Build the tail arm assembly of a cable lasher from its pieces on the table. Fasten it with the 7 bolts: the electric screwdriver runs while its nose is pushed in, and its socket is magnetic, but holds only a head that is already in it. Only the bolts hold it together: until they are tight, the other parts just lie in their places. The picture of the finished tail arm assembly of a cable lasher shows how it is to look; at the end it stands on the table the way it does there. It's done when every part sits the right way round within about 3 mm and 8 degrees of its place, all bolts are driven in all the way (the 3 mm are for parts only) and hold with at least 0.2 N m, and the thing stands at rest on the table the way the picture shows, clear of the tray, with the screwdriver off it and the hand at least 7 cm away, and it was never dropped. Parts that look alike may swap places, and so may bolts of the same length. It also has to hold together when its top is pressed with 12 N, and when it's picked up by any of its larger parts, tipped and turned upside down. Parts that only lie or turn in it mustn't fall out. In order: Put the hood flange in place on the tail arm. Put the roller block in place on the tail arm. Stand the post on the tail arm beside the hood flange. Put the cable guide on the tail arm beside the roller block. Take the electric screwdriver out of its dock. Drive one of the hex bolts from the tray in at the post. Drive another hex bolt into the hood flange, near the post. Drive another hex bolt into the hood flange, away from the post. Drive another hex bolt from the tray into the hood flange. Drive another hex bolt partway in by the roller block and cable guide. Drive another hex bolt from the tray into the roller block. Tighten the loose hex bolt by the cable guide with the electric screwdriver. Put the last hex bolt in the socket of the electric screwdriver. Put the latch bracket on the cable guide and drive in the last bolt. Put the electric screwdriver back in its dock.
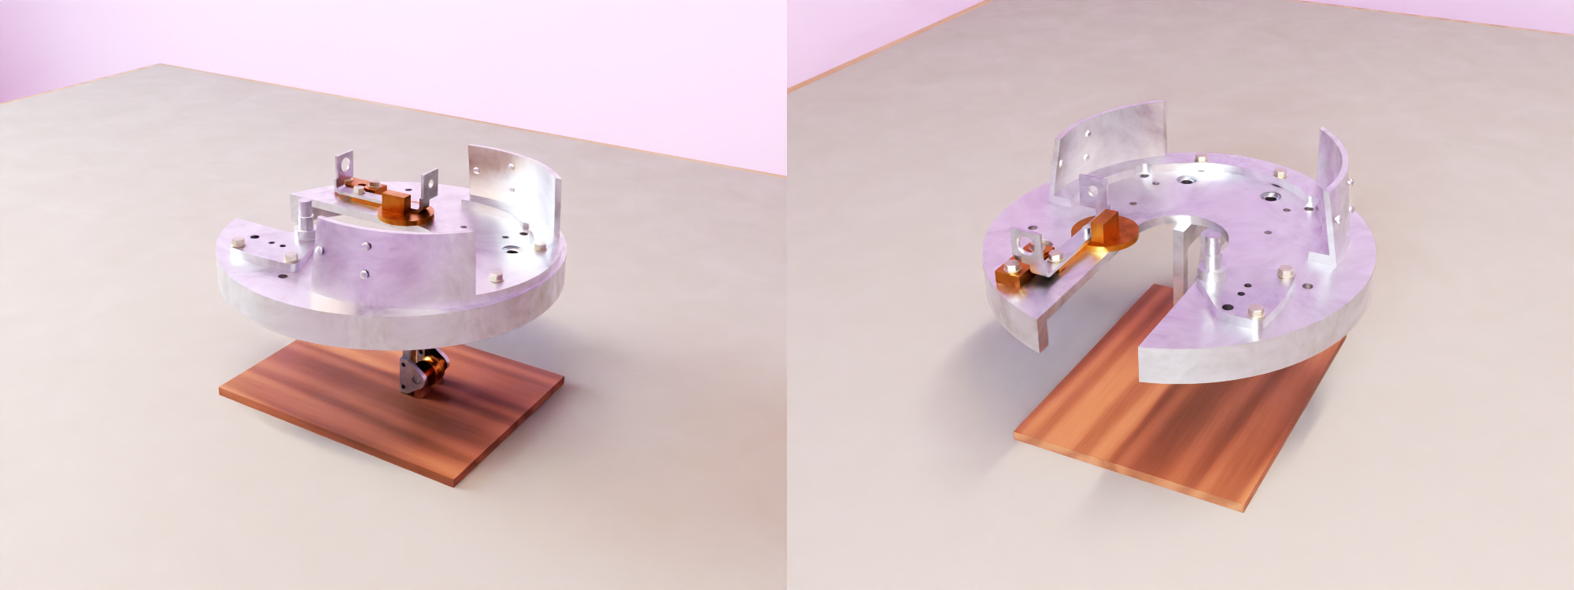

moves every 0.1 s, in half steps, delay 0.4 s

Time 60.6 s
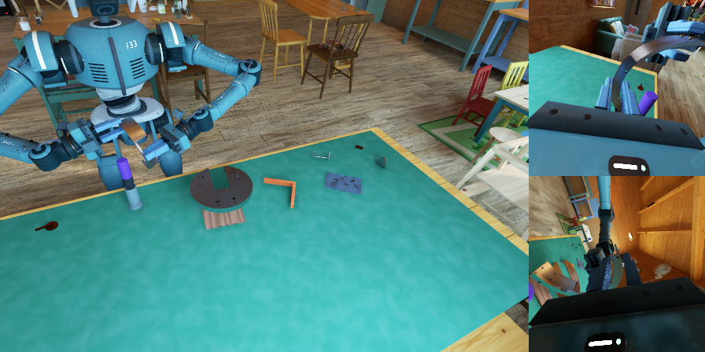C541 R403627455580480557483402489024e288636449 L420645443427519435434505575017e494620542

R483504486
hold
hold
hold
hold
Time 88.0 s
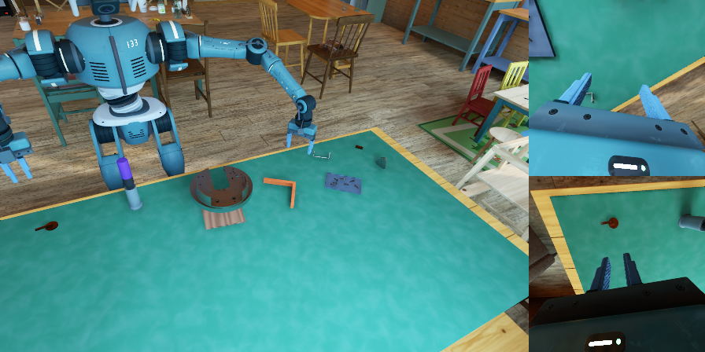C541 R340656420503600500580497559024e272607453 L549694526498600499409498541086e499610573

B500528500
B500530500
B500533500
B500535500
B500536500
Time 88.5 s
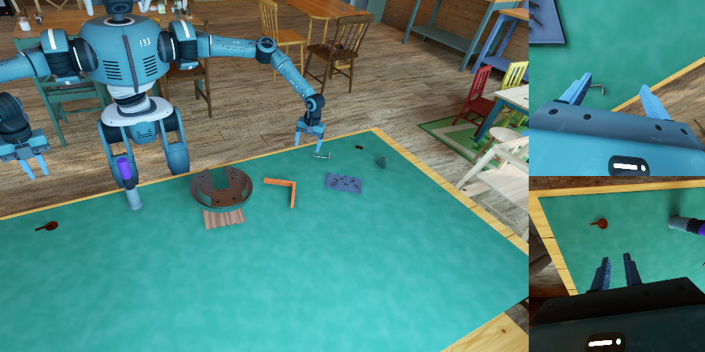C541 R350656425503600500580497559024e281607458 L559695531498600499409498541086e508610578

B500538500
B500539500
B500540500
B500540500
B500539500
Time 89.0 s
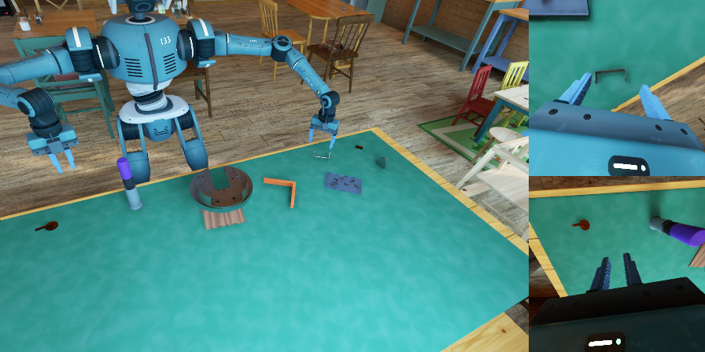C541 R366656433503600500580497559024e297607466 L575695539498600499409498541086e524610585

B500539500
B500538500
B500537500
B500536500
B500534500
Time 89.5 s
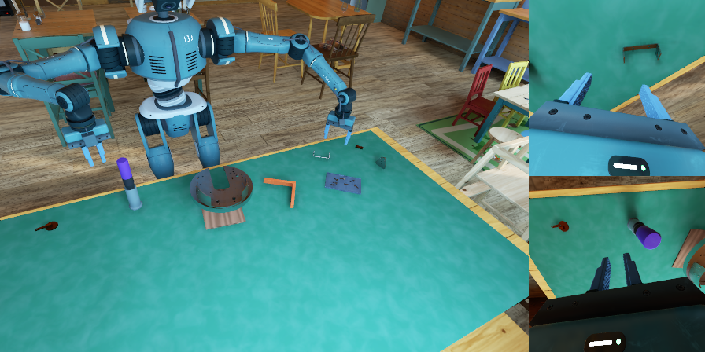C541 R385656442503600500580497559024e316607475 L594695549498600499409498541086e543610595

B500532500
B500529501
B500526500
B500523500
B500520500
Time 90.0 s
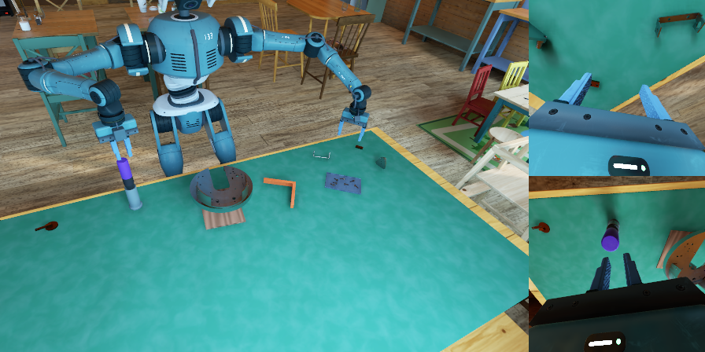C541 R402656451503600500580497559024e333607484 L611695557498600499409498541086e560610603

B500517500
B500513500
B500510500
B500506500
hold
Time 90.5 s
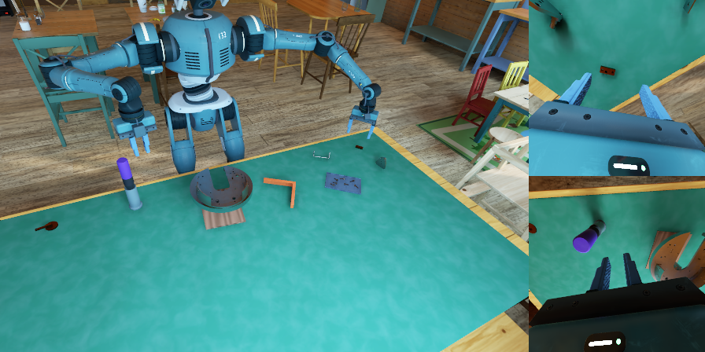C541 R413656456503600500580497559024e345607490 L623695563498600499409498541086e572610610

hold
hold
hold
hold
hold
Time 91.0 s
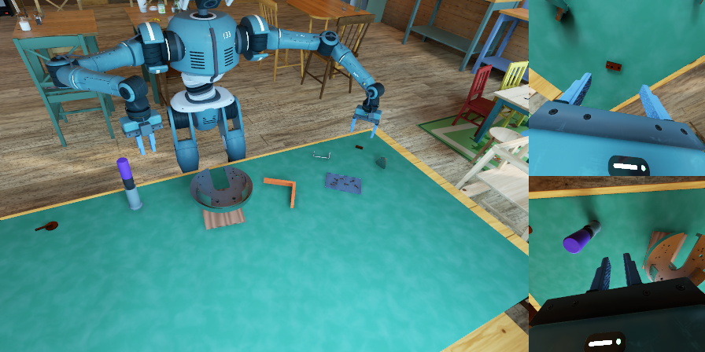C541 R417656458503600500580497559024e349607492 L626695564498600499409498541086e576610612

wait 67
L501504498500500500461
L501514494
L503526490500502500500
L508542489500504500500
L508552490
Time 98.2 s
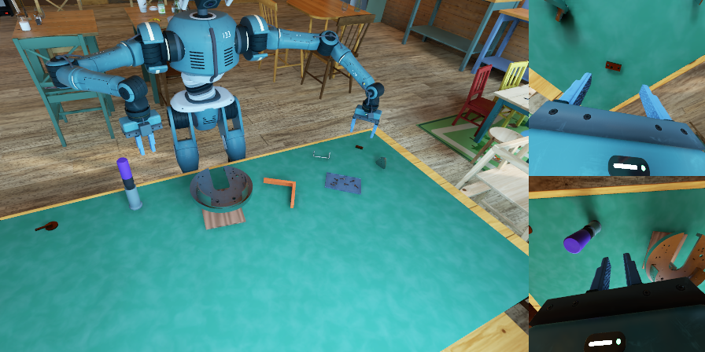C541 R416656458503600500580497559024e349607492 L626695564498600499409498541086e576610611

L505554491
L503546495
L501536498498502499500
L502526501
L500516500
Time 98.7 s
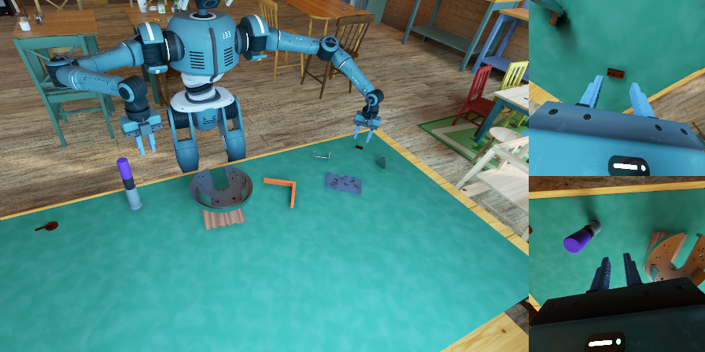C541 R416656458503600500580497559024e349607492 L627703562497600499409498542047e576615605

L500508500
hold
hold
hold
hold
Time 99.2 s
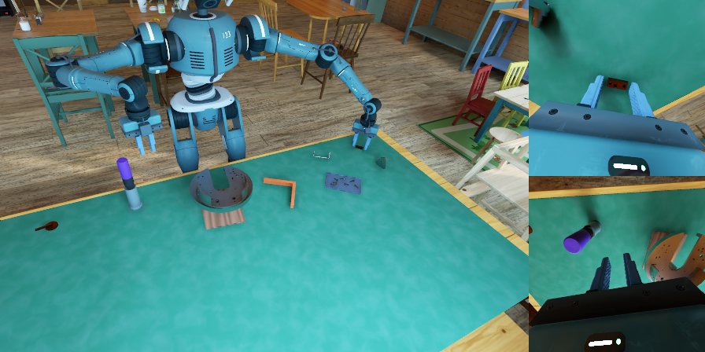C541 R416656458503600500580497559024e349607492 L627712562498600498410498543047e575621600

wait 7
L500502500
hold
L500504500
hold
L500504500
hold
L498504499
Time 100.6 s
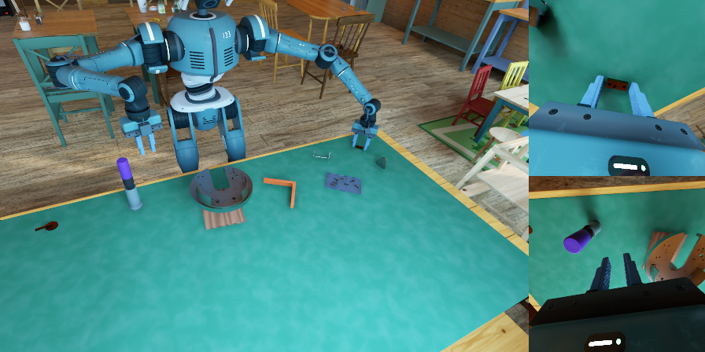C541 R416656458503600500580497559024e349607492 L627712562498600499410499543047e575621600

hold
hold
hold
hold
Le498512508
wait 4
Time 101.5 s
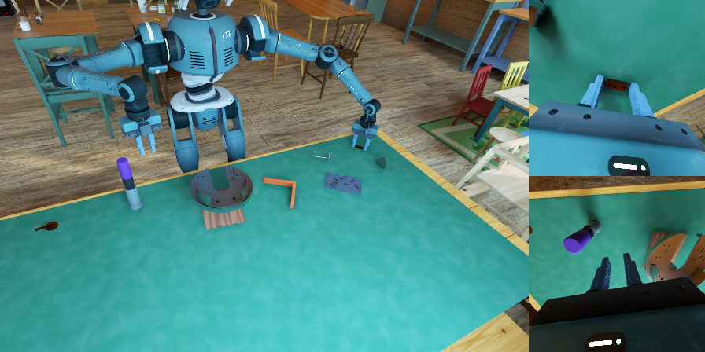C541 R416656458503600500580497559024e349607492 L627713562498600499410499543047e575621599

hold
hold
L500500500
L501498498500500500460
L501498498500500500460
L500498500500500500460
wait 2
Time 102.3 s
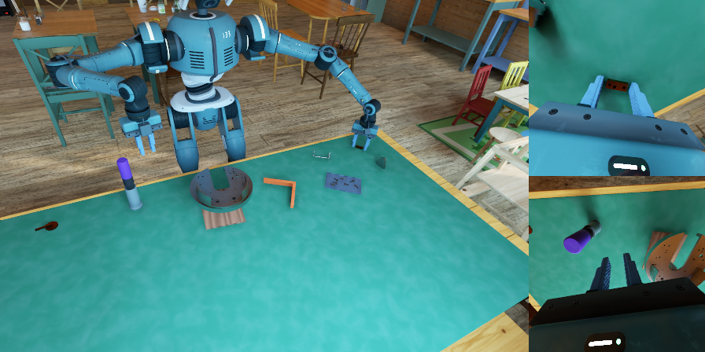C541 R416656458503600500580497559024e349607492 L627713562498600499410498543045e575623600

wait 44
R504500502501500498536 L500498500
R511500504505502496500 L500494500
R526498510511506488500 L497484501
R548496517519508478500 L490472497499498502500
R567494523527512471500 L477462488494498506500
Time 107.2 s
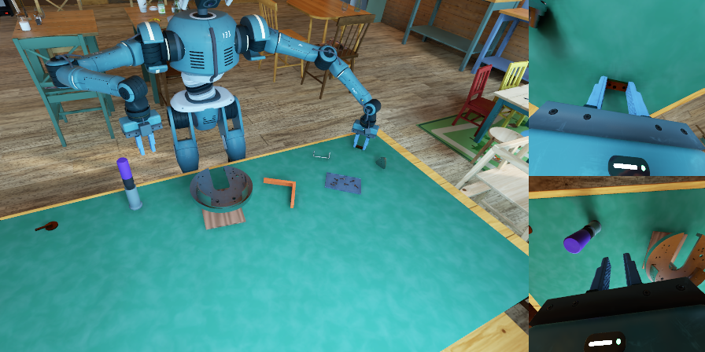C541 R416656458503600500580497559024e349607492 L627712562498600499410498543035e575622601

R579492527534514466500 L457458474489498512500
R586490531538516464500 L437460465486498517500
R587488532541516463500 L419464460483498523500
R588488530541514463500 L411466458479498525500
R589488528542514466500 L410466453479498525500
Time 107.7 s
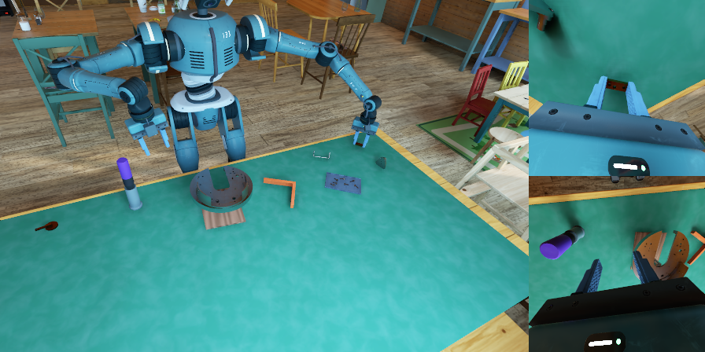C541 R426655461518598513582478553060e352608490 L625707561496600497409498542035e576619605

R591488529543514467500 L410464448479498525500
R590484531543512467500 L412466447478498527500
R587484532546510466500 L413466450478498527500
R584482530545510468500e537540491 L413464450481498526500
R579484527544508469500 L411462451481498526500
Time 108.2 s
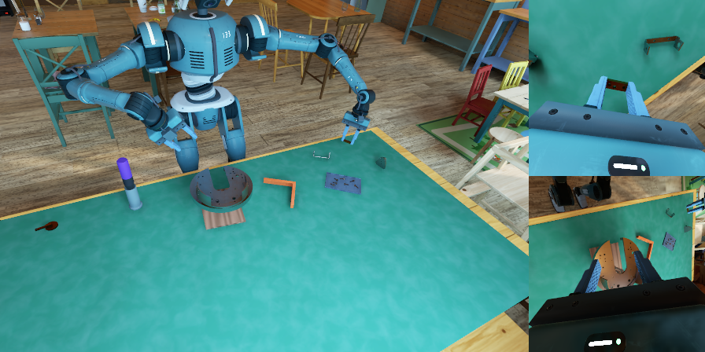C541 R450651470550576541574438526060e359614486 L605697550478596481410488542035e576614615

R568484521540506472500 L411462451479498525500
R555486516535504478500 L410464453479498525500
R540488510524504486500 L411464454481498526500e501496498
R524492506512502491500 L412464456481498526500
R510498503505500496500 L412458456479498525500
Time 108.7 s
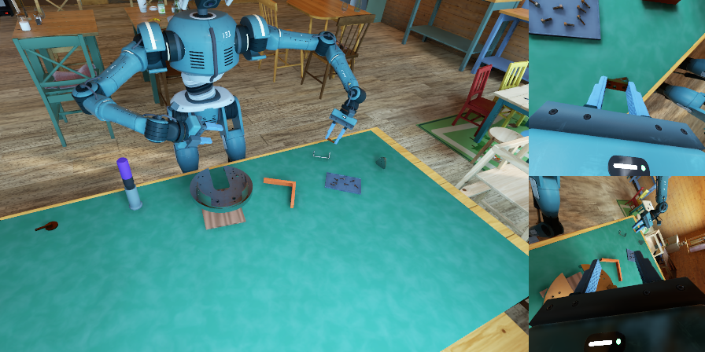C541 R473646478571537560553416489060e369625483 L583687537458583464413475544035e575613619

R502500501 L413458459479498525500
L417458457481500526500
L418458455481500526500
L417458452481498526500
R500500500 L417460452481498526500
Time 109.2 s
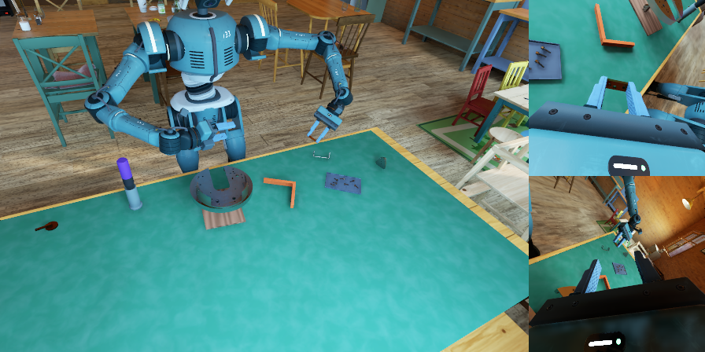C541 R482643480576516563542414471060e376632483 L560677525442564450420464547035e575613620

L418460455479500525500
L418462455479500525500e500524466
L416460454481498526500
L414460453481498526500
L415464456481500526500
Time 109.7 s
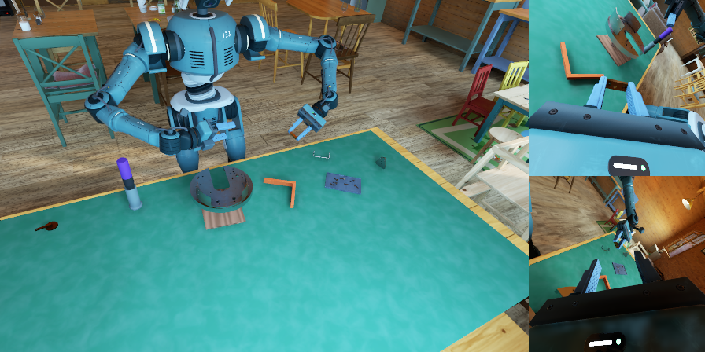C541 R482643480576516563542414471060e376632483 L538666513430539440428455554035e575617615

L419466456481500526500
L417464457481500526500
L419460460481500526500
L424460463482498524500e470560454
L438466468487498520500
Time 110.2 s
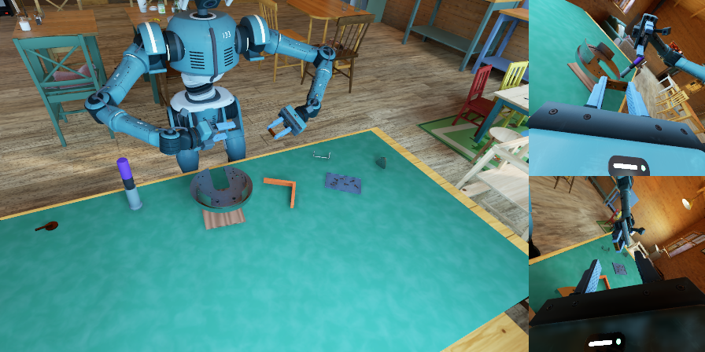C541 R482643480576516563542414471060e376632483 L517657501425511435439450562035e574627605

L457478479491500513500
L476490489494500506500
L493496496498500504500
L498498499
L500500500500500500500
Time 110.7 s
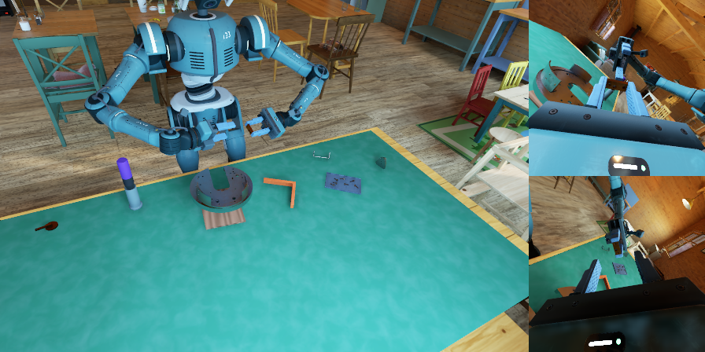C541 R482643480576516563542414471060e376632483 L497648491426484435450448570035e567642593

hold
hold
hold
hold
hold
hold
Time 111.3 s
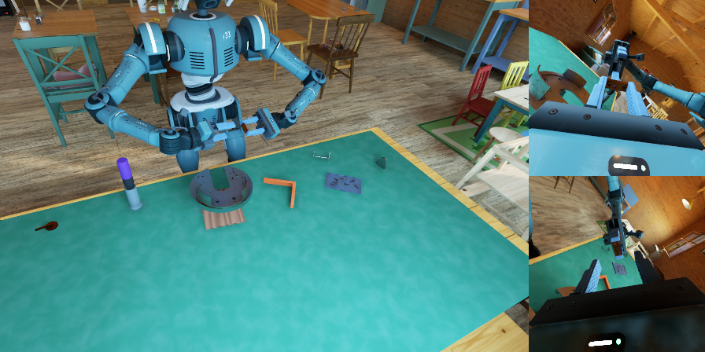C541 R482643480576516563542414471060e376632483 L494646490426480436452449571035e565645591

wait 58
R502502501500500500464
R506504506
R517508511
R528510520
R533512523
R534512521
R531510519
R523506520
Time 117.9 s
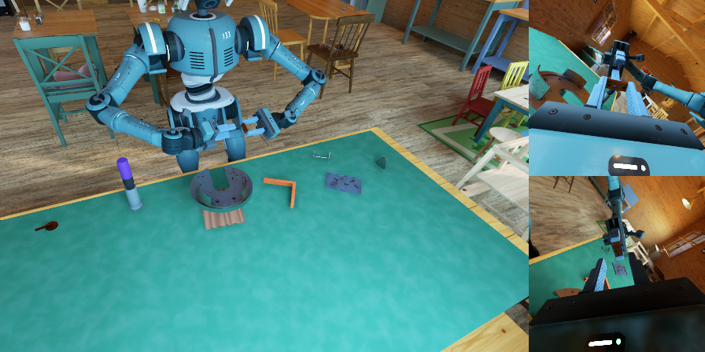C541 R484644482576516563542414471036e376632483 L494646490426480435452449571035e565645591

R519504520
R516504516
R513504514
R511502508
R507500504
